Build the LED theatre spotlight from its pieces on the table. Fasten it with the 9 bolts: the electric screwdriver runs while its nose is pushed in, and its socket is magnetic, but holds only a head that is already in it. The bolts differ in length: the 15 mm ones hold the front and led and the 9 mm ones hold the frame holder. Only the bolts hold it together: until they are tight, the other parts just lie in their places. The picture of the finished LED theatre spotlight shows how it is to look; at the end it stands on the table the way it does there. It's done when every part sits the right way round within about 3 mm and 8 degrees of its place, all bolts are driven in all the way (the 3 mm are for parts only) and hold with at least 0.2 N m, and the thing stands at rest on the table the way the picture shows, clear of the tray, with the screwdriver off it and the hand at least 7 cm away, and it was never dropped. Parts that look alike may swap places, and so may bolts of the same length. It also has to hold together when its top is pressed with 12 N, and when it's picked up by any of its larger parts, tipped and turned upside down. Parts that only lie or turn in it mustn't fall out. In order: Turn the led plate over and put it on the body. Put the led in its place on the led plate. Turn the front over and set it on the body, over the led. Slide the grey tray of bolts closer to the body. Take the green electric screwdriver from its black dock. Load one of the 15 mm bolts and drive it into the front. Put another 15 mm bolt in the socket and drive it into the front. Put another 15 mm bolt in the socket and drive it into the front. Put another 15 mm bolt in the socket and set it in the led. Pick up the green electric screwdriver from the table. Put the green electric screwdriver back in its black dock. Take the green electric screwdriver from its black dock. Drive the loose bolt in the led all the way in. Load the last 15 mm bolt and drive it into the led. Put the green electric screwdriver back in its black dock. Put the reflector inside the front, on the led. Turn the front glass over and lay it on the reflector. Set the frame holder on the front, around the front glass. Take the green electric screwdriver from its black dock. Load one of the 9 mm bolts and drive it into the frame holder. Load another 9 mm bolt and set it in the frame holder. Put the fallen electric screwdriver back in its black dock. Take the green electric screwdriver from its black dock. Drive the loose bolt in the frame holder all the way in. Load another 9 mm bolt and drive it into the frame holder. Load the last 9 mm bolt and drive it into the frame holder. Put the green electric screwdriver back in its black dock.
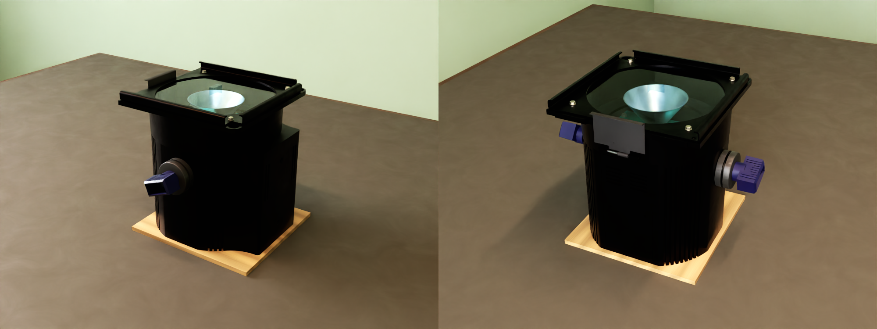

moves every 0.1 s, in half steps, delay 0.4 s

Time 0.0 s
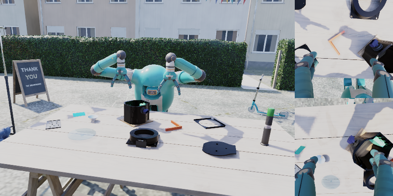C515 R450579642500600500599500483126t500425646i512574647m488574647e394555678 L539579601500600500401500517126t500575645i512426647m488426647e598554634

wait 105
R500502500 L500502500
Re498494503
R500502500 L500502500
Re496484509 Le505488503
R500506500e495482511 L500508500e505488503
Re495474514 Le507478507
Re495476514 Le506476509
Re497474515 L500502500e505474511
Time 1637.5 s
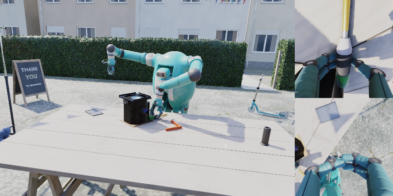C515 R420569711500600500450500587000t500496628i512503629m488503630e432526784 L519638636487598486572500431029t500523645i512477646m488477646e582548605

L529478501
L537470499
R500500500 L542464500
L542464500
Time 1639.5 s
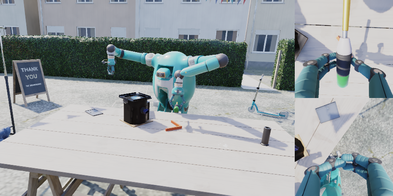C515 R420569711500600500450500587000t500496628i512503629m488503630e432526784 L557608611497599485599501486029t500523645i512477646m488477646e627522607

L554462440489462492500
L559464439482468487500
L564466440475474483500
L570468441470480477500e509490508
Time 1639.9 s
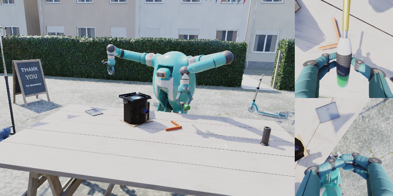C515 R420569711500600500450500587000t500496628i512503629m488503630e432526784 L568600597504599483598499521029t500523645i512477646m488477646e636517612

L572470443466484472500
L570472441464488468500
L572472443462490467500
L575476445461490468500
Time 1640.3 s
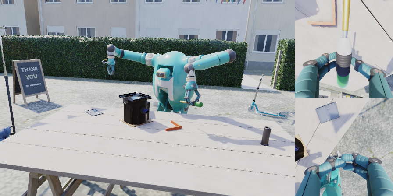C515 R420569711500600500450500587000t500496628i512503629m488503630e432526783 L582592584518595474589496545029t500523645i512477646m488477646e641515616

L575478445460490467500
L573478444460492467500
L570478444460492470500
L572478443460492470500e496510495
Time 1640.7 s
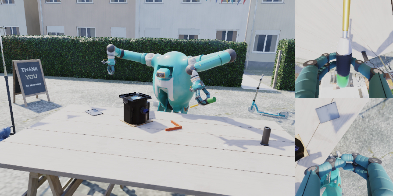C515 R420569711500600500450500587000t500496628i512503629m488503630e432526784 L598586570541579454582490556029t500523645i512477646m488477646e642515616

L572478443458494469500
L570476441458496469500
L572480443458496469500
L570478444460496470500
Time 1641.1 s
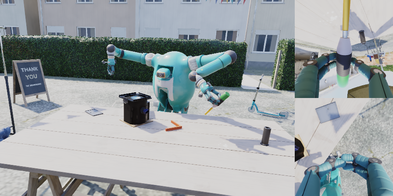C515 R420569711500600500450500587000t500496628i512503629m488503630e432526784 L613581559558554440576489564029t500523645i512477646m488477646e643517616

L563480451465498473500
L548484463475500480500
L528492478484500489500
L511496491
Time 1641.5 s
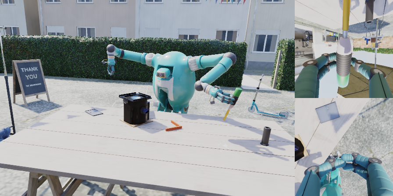C515 R420570711500600500450500587000t500496628i512503629m488503630e432526783 L631575545571515431570495571029t500523645i512477646m488477646e642521615

hold
hold
hold
hold
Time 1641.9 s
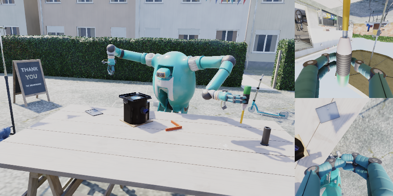C515 R420569711500600500450500587000t500496628i512503629m488503630e432526784 L642571537573490432568499573029t500523645i512477646m488477646e640525613

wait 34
B502501503
B508503515
B517508532
Li500518493 B525512548
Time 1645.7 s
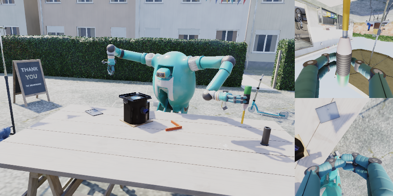C515 R420569711500600500450500587000t500496628i512503629m488503630e432526784 L642571536573490432568499573029t500523645i512477646m488477646e640526613

L500504493501500498500 B530515558
B531516560
Li500518494 B528514554
B521511542
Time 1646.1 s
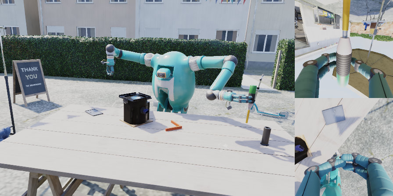C515 R420569698500600500445500583000t500496628i512503629m488503630e428526774 L653570538577490437563500577029t500523645i512477646m488477646e644526613

B512506525
Rt500503499
hold
hold
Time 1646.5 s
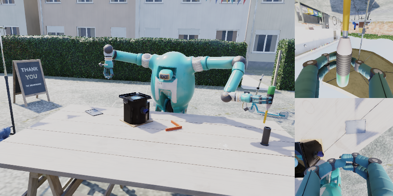C515 R424570659500600501431500573000t500496628i512503629m488503630e419526737 L681571541586490451549499587029t500523645i512477646m488477646e659526616

Rt500502499
hold
hold
hold
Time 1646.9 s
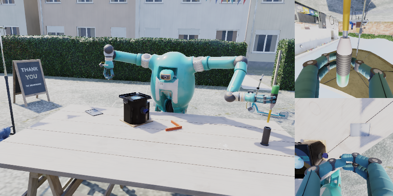C515 R425569655500600500430500571000t500496628i512503629m488504630e418526727 L685570544588489453547499588029t500523645i512477646m488477646e663526617

hold
hold
hold
hold
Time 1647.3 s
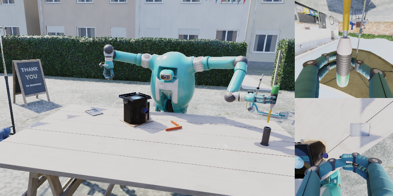C515 R425570654500600500430500571000t500496628i512503629m488504630e418526728 L685571543588490453547499588029t500523645i512477646m488477646e663526617

hold
hold
hold
hold
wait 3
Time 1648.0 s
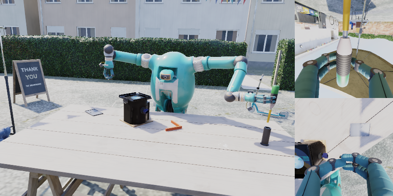C515 R425569654500600500430500571000t500496628i512503629m488504630e418526727 L685571543588490453547499588029t500523645i512477646m488477646e663526617

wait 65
Li500517494
hold
hold
hold
hold
hold
hold
hold
hold
hold
hold
hold
L498504499
L499512494498500499500
L500524493497500498500
L499534494498500496500
L498542496
L498546499
L499548502
L500548503
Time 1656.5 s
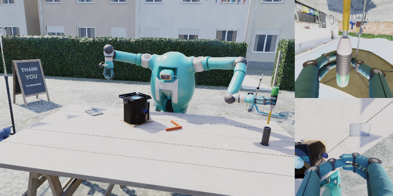C515 R425569654500600500430500571000t500496628i512503629m488504630e418526727 L685574543588488453547499588029t500523645i512477646m488477646e662528615

L502548501
L501548498
L498544499
L498536499e482524490
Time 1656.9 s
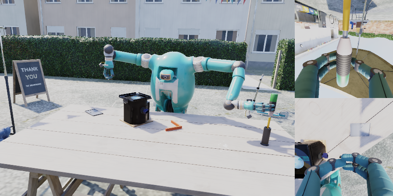C515 R425569654500600500430500571000t500496628i512503629m488504630e418526727 L685584542588487453547499588029t500523645i512477646m488477646e658535612

L499524502
hold
hold
hold
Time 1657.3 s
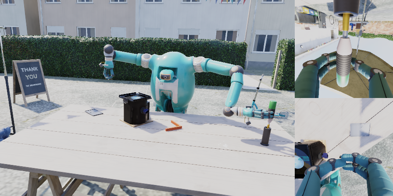C515 R425569654500600500430500571000t500496628i512503629m488504630e418526727 L685594542588487454547499588029t500523645i512477646m488477646e655543609

hold
hold
hold
hold
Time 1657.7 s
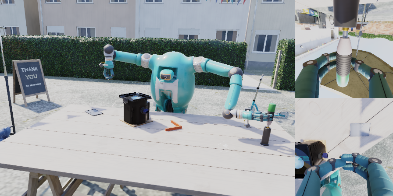C515 R425570654500600500430500571000t500496628i512503629m488504630e418526727 L685598542588487453547499588029t500523645i512477646m488477646e654545609

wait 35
Li500517495
hold
L498504499
L498512499
L498518499
L500518500
L502516501
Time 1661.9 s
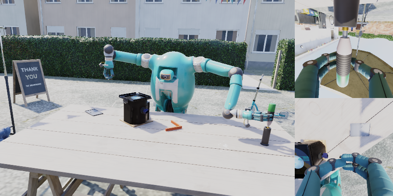C515 R425569654500600500430500571000t500496628i512503629m488504630e418526727 L685598542588487453547499588029t500523645i512477646m488477646e654545609

L500514500
L500514500
L502512501
L502508501
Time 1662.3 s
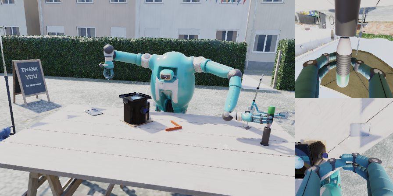C515 R425570654500600500430500571000t500496628i512503629m488504630e418526727 L685602542588487454547499588029t500523645i512477646m488477646e652548608

L500502500i500517494
hold
hold
hold
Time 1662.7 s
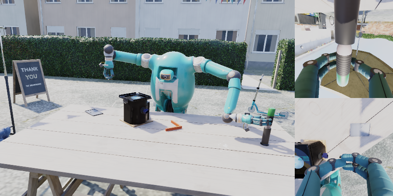C515 R425569654500600500430500571000t500496628i512503629m488504630e418526727 L685605542588487454547499588029t500523645i512477646m488477646e651550608

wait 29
L500500500t500488496i500509498m500509498
Lt500499500i500501500m500501500
Lt500502500i500499500m500499500
Lt500502500i500497500m500497500
Lt500503500i500496500m500496500
Lt500508500i500492500m500492500
Lt500511500i500491500m500491500
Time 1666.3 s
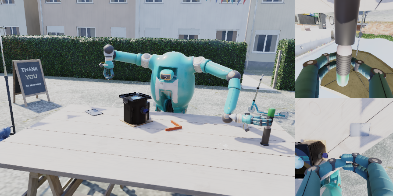C515 R425569654500600500430500571000t500496628i512503629m488504630e418526727 L685605542588487453547499588030t500524645i512476646m488476646e651551608

hold
Li500496500
Li500498500m500498500
hold
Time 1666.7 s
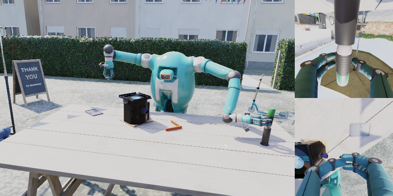C515 R425569654500600500430500571000t500496628i512503629m488504630e418526727 L685605542588487453547499588043t500530645i512470646m488470647e651551608

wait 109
L496502502
L484506509
L469510517
L449512528
L438508533502500501500e485500490
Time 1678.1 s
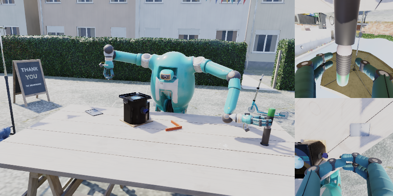C515 R425569654500600500430500571000t500496628i512503629m488504630e418526727 L685605542588487453547499588055t500537645i512465646m488465646e651551608

L446496528514500508500
L463482518527498517500
L484464509542498524500
L497454500554502531500
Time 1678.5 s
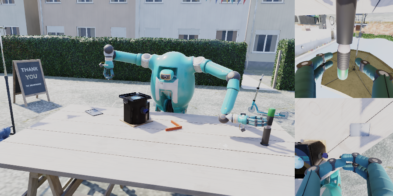C515 R425569654500600500430500571000t500496628i512503629m488504630e418526727 L678607546588487453547499588055t500537645i512465646m488465646e650552607

L501448498556506534500
L501450498556510534500
L502450497558514536500
L502450497555516536500
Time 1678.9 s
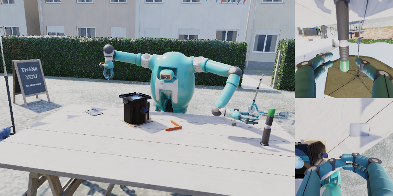C515 R425569654500600500430500571000t500496628i512503629m488504630e418526727 L670604550588506453547487587055t500537645i512465646m488465646e653541608

L505450496551520538500
L507454493551524538500
L511458488550526540500
L513462482546528542500
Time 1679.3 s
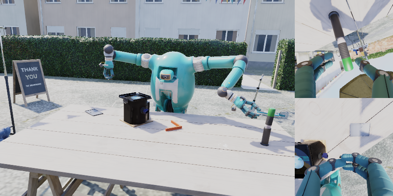C515 R425570654500600500430500571000t500496628i512503629m488504630e418526727 L670594550578548459560466573055t500537645i512465646m488465646e665522619

L517466475542532544500
L517472473538532543500
L516478474530530538500
L514484476523526533500
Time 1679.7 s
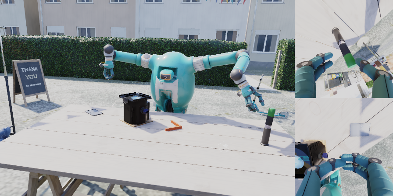C515 R425569655500600500430500571000t500496628i512503629m488504630e418526727 L670585548553581473580463547055t500537645i512465646m488465646e670515629

L515486479519522528500
L511488484516518523500
L508492489510512517500
L503496495504506508500
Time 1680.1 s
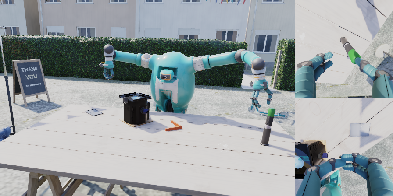C515 R425569654500600500430500571000t500496628i512503629m488504630e418526727 L673579544523597488596480521055t500537645i512465646m488465646e667515624

hold
hold
hold
hold
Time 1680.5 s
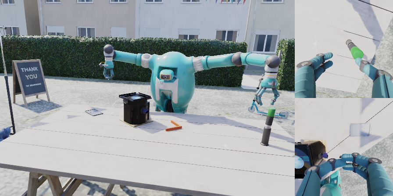C515 R425570654500600500430500571000t500496628i512503629m488504630e418526727 L675576540500600500600500504055t500537645i512465646m488465646e657520613

hold
hold
hold
hold
B498503500
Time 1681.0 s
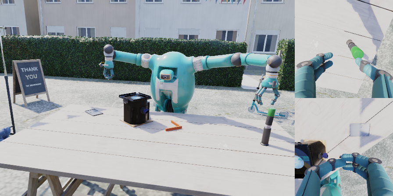C515 R425569654500600500430500571000t500496628i512503629m488504630e418526727 L675576540500600500600500503055t500537645i512465646m488465646e657520612

B493511500
B488518499
B486521499
B488518500
B494510500
hold
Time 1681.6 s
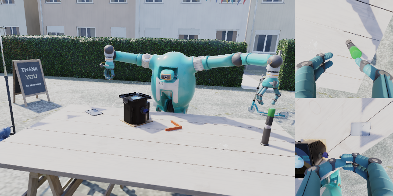C515 R427570655501600500430500571000t500496628i512503629m488504630e420526728 L677575540500600500600500503055t500537645i512465646m488465646e659520612

hold
hold
hold
hold
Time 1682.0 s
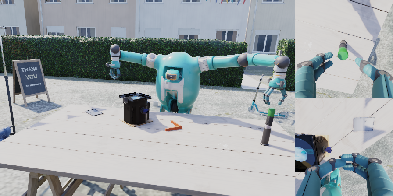C515 R437569656500600500430500571000t500496628i512503629m488504630e429526729 L687576541499600500600501503055t500537645i512465646m488465646e667520614

hold
hold
hold
hold
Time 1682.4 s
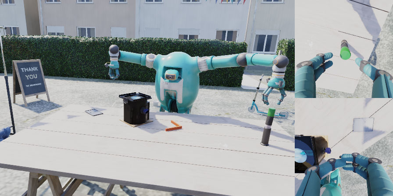C515 R435569656500600500430500571000t500496628i512503629m488504630e428526729 L685576541500600500600500503055t500537645i512465646m488465646e667520613

hold
hold
hold
hold
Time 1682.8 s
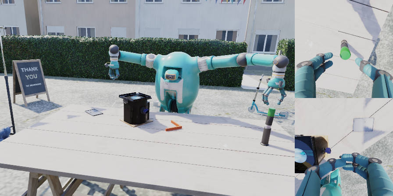C515 R435570656500600500430500571000t500496628i512503629m488504630e428526729 L685576541500600500600500503055t500537645i512465646m488465646e667520613

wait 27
L502504501
L504512501
L504516501
L502510501
hold
hold
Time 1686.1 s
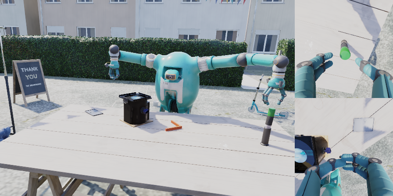C515 R435569656500600500430500571000t500496628i512503629m488504630e428526729 L685576541500600500600500503055t500537645i512465646m488465646e667520613

L500500500
hold
hold
hold
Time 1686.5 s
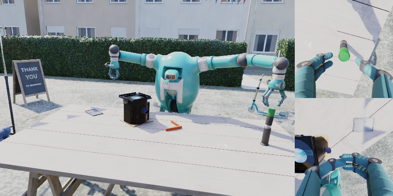C515 R435569656500600500430500571000t500496628i512503629m488504630e428526729 L686578541500600500600500503055t500537645i512465646m488465646e668521614

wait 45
L500508500
L500516500
L500524500500500503500
L498528499502500504500
L498530499503500502500
L499532502503500502500
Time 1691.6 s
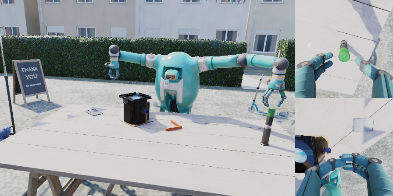C515 R435569656500600500430500571000t500496628i512503629m488504630e428526729 L686579541500600500600500503055t500537645i512465646m488465646e668521614

L499540502
L500552503
L500558500
L500558500
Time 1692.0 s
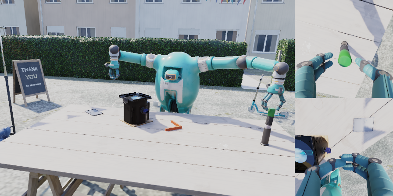C515 R435570656500600500430500571000t500496628i512503629m488504630e428526729 L685585541498600502600502503055t500537645i512465646m488465646e667525612

L500552500
L500540500
L500524500
hold
